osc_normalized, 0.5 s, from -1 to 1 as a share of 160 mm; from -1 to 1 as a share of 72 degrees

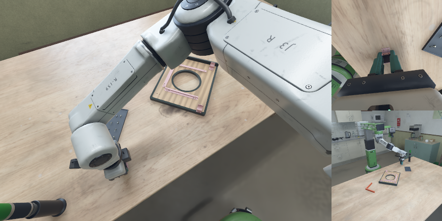R 658 238 16, -1 0 -100, 99 -16 0, 21. Base. Head -31 59. Camera 500 160 549, 44 -27 -86, -52 -85 0

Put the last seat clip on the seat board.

[0.004, 0.004, 0.123, 0.000, 0.000, 0.000, 0.65, 0.000, 0.000, 0.000, 0.000, 0.000]
